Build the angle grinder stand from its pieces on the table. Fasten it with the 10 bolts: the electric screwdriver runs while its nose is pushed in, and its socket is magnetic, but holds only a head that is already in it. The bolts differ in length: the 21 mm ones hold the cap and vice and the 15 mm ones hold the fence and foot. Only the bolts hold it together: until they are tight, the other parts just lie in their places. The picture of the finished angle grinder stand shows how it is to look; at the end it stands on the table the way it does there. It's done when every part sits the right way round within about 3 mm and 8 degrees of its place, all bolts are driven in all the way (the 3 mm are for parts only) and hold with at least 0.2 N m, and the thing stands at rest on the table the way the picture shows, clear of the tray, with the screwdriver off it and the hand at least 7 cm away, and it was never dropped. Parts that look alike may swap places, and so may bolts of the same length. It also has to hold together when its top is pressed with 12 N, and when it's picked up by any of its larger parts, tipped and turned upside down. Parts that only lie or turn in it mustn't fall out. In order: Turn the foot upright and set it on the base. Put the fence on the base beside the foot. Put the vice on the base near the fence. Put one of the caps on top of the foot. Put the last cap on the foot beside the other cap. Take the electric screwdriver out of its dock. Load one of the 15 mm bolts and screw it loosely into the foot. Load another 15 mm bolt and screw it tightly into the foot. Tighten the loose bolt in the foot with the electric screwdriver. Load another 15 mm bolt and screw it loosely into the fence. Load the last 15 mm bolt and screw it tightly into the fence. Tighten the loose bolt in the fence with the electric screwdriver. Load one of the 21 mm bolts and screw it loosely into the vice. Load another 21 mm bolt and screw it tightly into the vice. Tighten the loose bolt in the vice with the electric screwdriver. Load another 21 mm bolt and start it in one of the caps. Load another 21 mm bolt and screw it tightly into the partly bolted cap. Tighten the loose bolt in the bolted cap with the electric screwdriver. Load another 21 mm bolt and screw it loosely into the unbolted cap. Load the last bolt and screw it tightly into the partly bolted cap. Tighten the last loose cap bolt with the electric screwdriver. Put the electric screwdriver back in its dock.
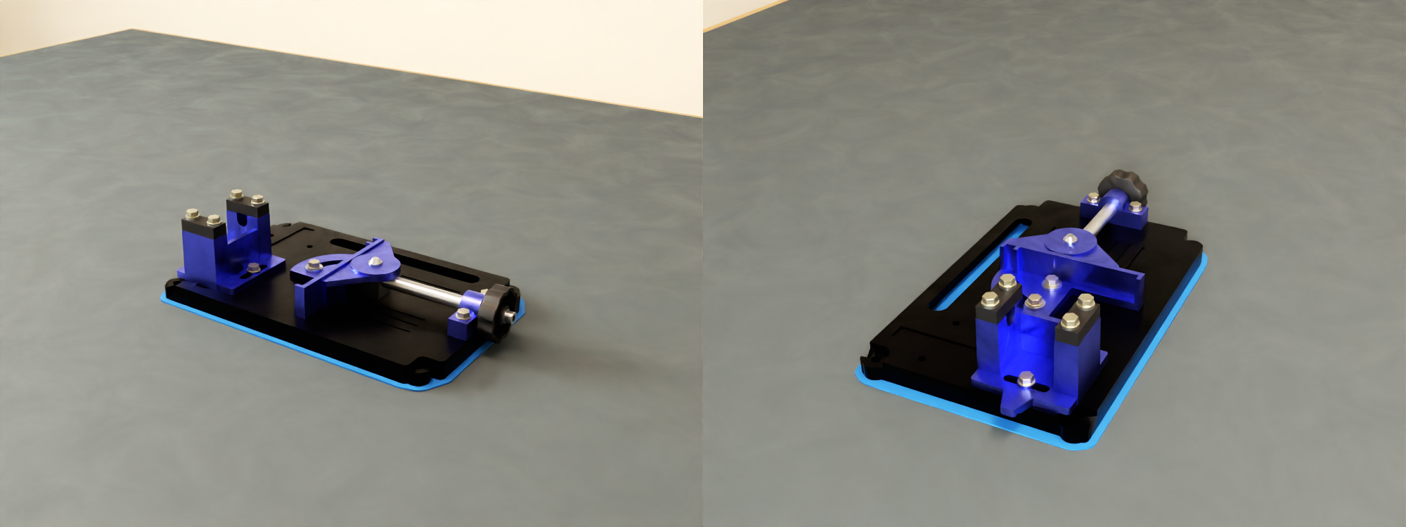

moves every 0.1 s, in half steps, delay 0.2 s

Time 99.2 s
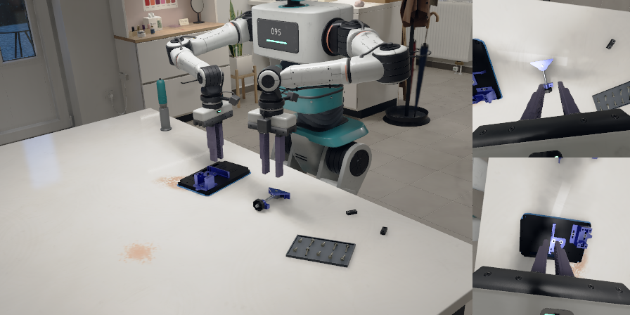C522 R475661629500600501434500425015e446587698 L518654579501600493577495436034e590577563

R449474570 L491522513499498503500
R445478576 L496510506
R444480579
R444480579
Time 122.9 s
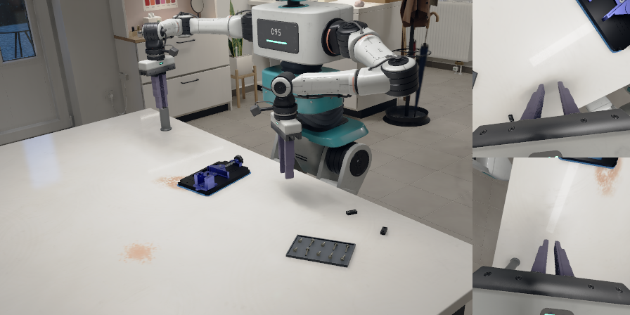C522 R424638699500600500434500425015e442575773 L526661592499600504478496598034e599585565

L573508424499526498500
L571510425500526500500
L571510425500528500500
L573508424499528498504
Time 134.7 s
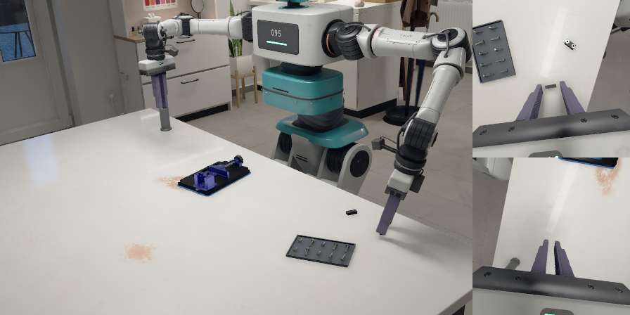C522 R424638699499600501434500425015e442576773 L582673537476595519550495587045e633573581

L497514499508500516500
L498520501503502505500
L499514503
hold
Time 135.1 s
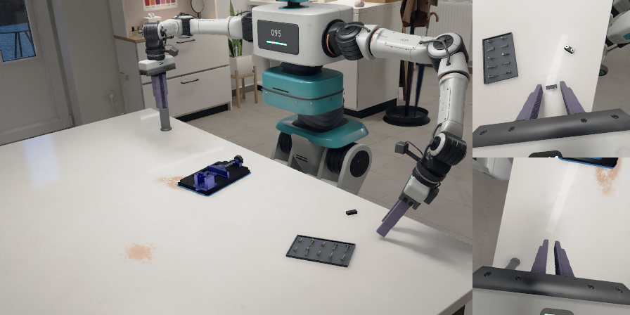C522 R424638699499600501434500425015e442576773 L582674536459587528551497586045e630576578

L500502500
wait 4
L500502500500498500460
L500502500500498500460
L499502503498500496460
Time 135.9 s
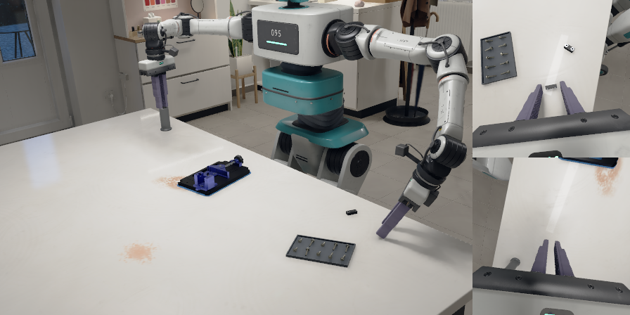C522 R424638699499600501434500425015e442576773 L582675536459587528551497586044e629577578

L499502503493500485500
L499500503489500476466
L498500501486500474500
L500498500486500474500
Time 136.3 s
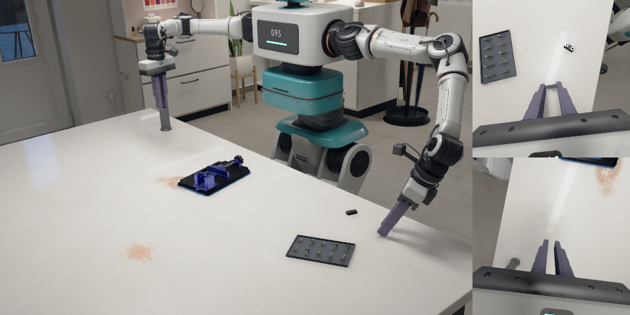C522 R424638699499600501434500425015e442576773 L582675536463589526550496586028e631576579

L500498500486500474500
L500498500486500474500
L498498501486500474500
L498498501486500474500
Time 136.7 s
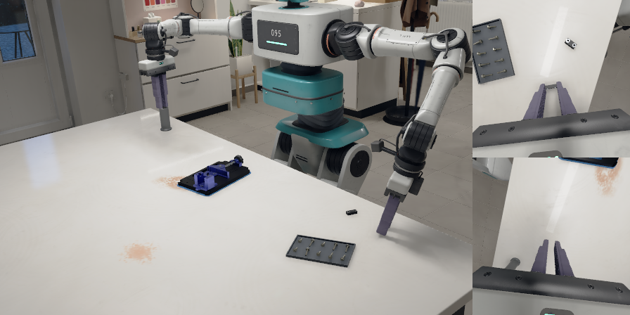C522 R424638699499600501434500425015e442576773 L581675537482597515550496587028e633574580

L499500498486500474500
L501500497486500474500
L500500500486500474500
L501502502486500474500
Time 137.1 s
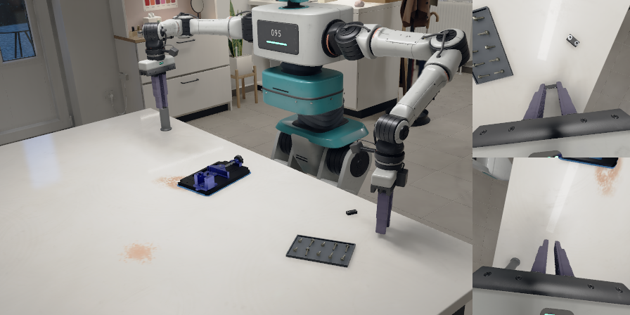C522 R424638699499600501434500425015e442576773 L581675537502600504549496587028e631574579

L500502500486500474500
L500502500486500474500
L498502501485500472500
L500502500485500472500
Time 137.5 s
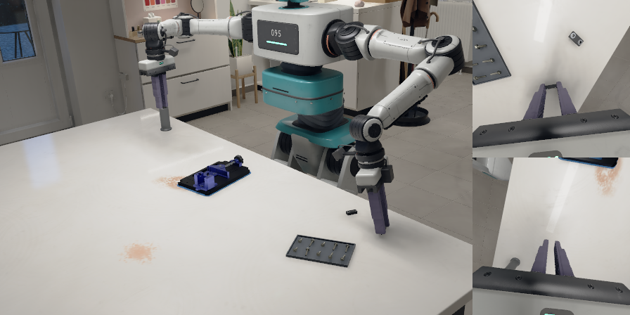C522 R424638699499600501434500425015e442576773 L581676537522597493548496588028e627578576

L500504500486500474500
L500504500489500476500
Le478508490
L500502500499500498500
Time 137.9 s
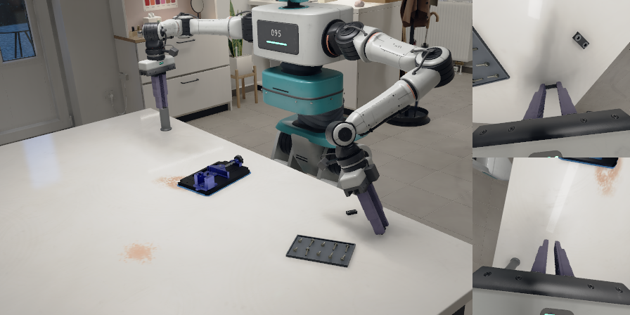C522 R424638699499600501434500425015e442576773 L581676537542589482547496588028e619584572

hold
L501502502
hold
L501506502
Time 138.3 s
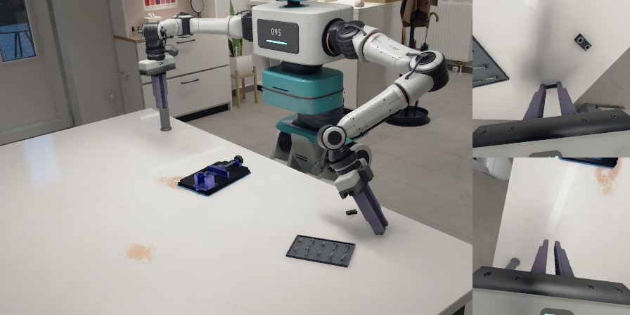C522 R424638699499600501434500425015e442576773 L581677537547586479547496588028e616585571

L501508502501502502500
L500500500500500500500
hold
hold
hold
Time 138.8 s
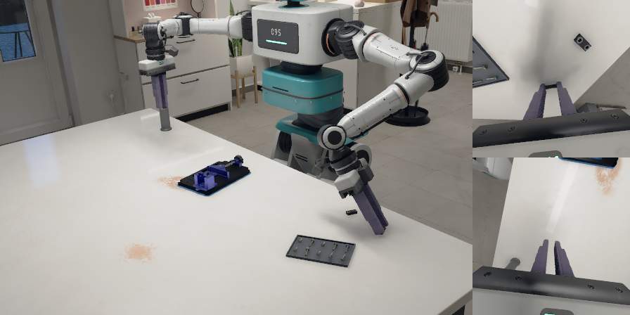C522 R424638699499600501434500425015e442576773 L581677537547586479547496588028e617585571

hold
hold
L500500500500500500517
hold
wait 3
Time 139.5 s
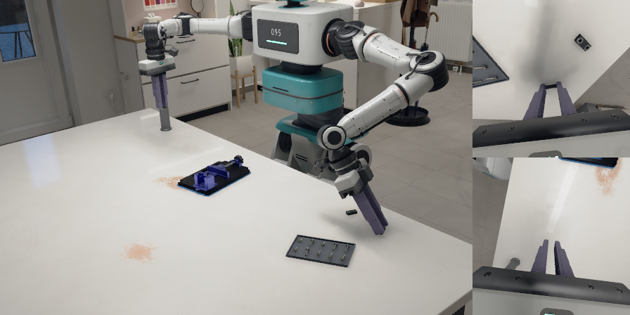C522 R424638699499600501434500425015e442576773 L581677537547586479547496588029e616585571

hold
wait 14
L500500500502500504500
L500500500506500508500
L501500502509500516500
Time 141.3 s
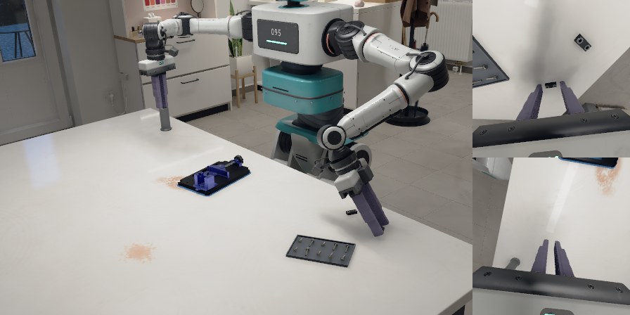C522 R424638699499600501434500425015e442576773 L581677537546586479547496588045e616585571

L499500503513500523500
L498500501516500530500
L498502501518500534500
L498504501519498535500
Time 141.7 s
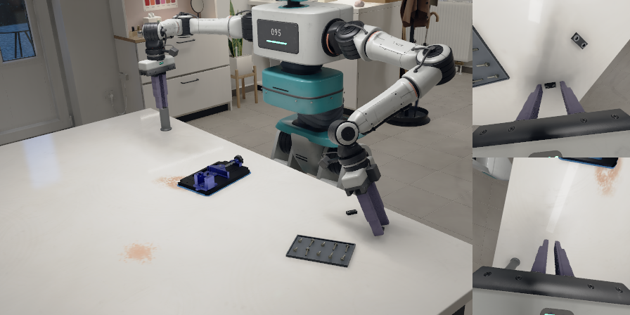C522 R424638699499600501434500425015e442576773 L581676537534593486547495588045e621582573

L498506501517498532500
L498506501514500526500
L498504501509500520500
L497502499506500513500
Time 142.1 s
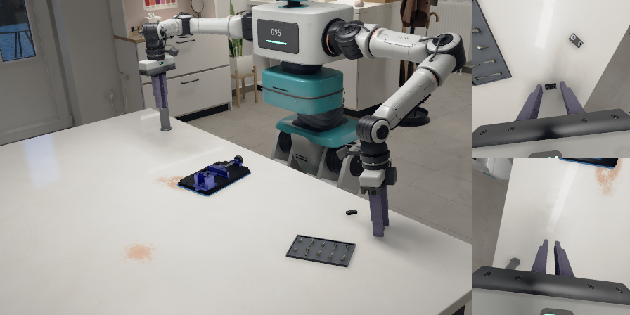C522 R424638699499600501434500425015e442576773 L580677537511599499548495588045e629576577

L498502501503500507500
L500500500
hold
hold
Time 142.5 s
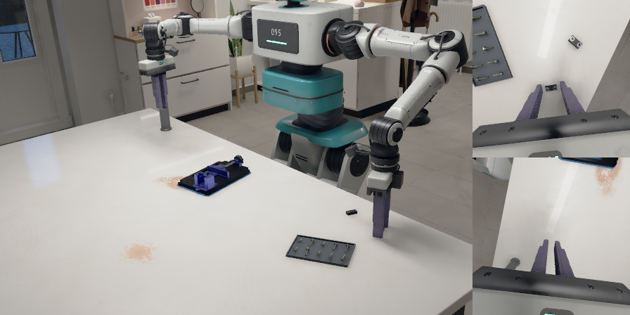C522 R424638699499600501434500425015e442576773 L580677537502600503548496588045e630574579

L500500500
hold
L500500500500500500460
L500500500500500500460
L500500500500500500460
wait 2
L500500500500500500472
L500498500
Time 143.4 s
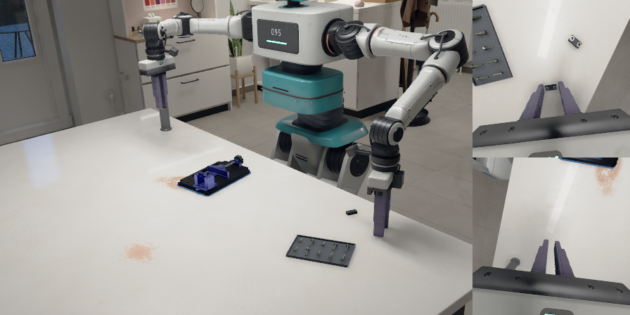C522 R424638699499600501434500425015e442576773 L580677537502600503548496588028e631574579

L500486500
L498468501
L490452507
L476444515
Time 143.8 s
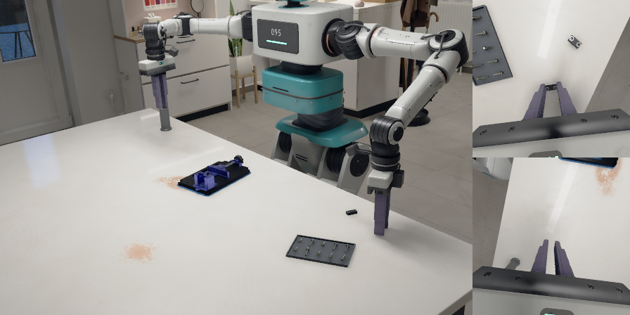C522 R424638699499600501434500425015e442576773 L580676537502600503548496588028e631574579

L450456530502502499500
L427476547502506499500
L415490555500506500500
L412492554500504500500
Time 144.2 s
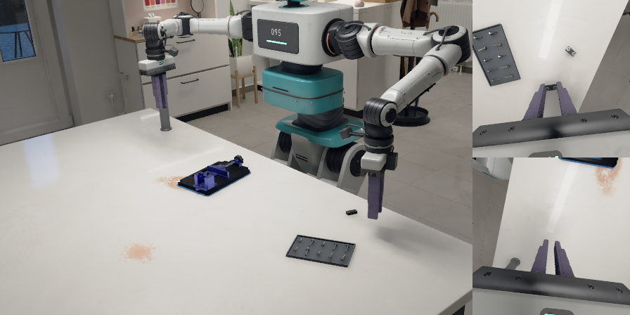C522 R424638699499600501434500425015e442576773 L574665541502600503549496587028e632572580

L413490555500504500500
L415490555500506500500
L414490557500506500500
L412490558503506501500
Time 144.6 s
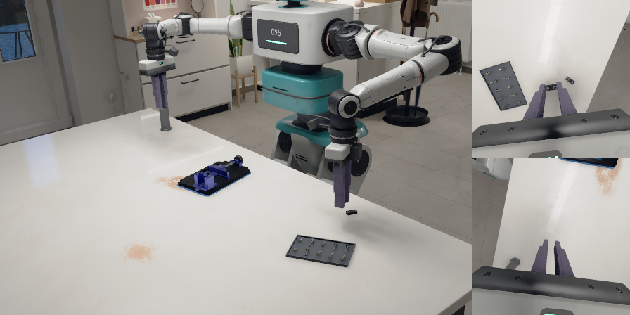C522 R424638699499600501434500425015e442576773 L556663553503600503552496585028e625577575

L413492555501506502500e432528472
L413492555500504500500
L412490554500504500500
L414492553500506500500
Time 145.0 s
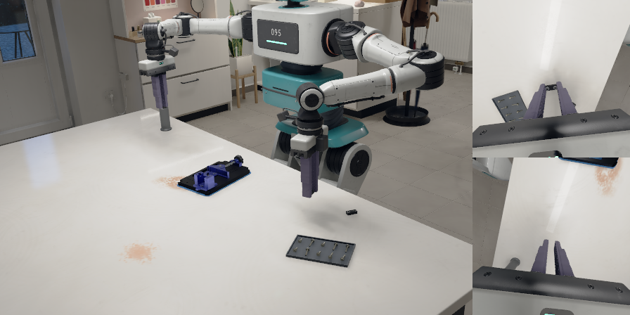C522 R424638699499600501434500425015e442576773 L537661565502600503556496583028e612585569

L414492553500506500500
L413492555501506502500
L413492555
L413490555498504501500
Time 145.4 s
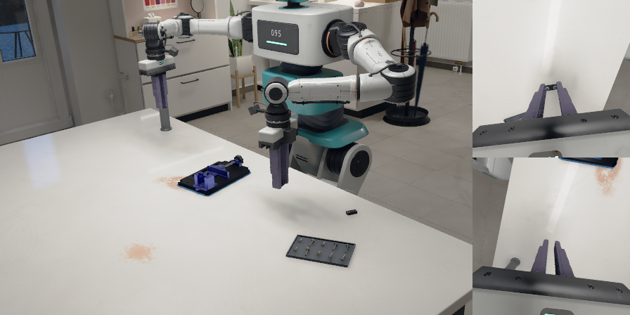C522 R424638699499600501434500425015e442576773 L518659577503600503559496581028e593591565

L413490555498506501500
L412492554500506500500
L412490554501506502500
L413490555501506502500
